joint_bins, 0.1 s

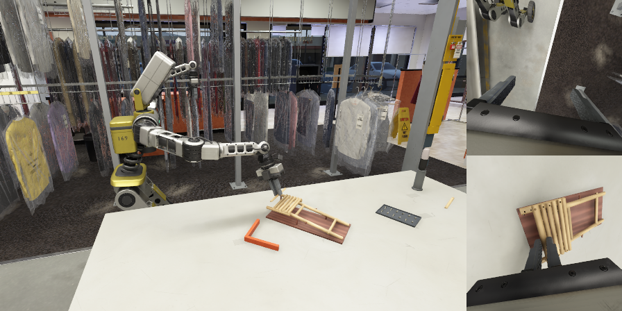R joints 80 52 -83 57 65 -73 -32, 590 -505 96, 27 -30 -91, 59 -70 40, 11. L joints -7 128 23 80 127 -108 7, 360 439 416, 0 0 -100, -1 100 0, 110. Torso joints 346. Base. Camera 157 -1429 630, 23 91 -34, 97 -25 -2

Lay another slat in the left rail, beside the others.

126 129 128 130 127 130 130 23 128 128 128 128 128 128 128 255 128 128 128 128
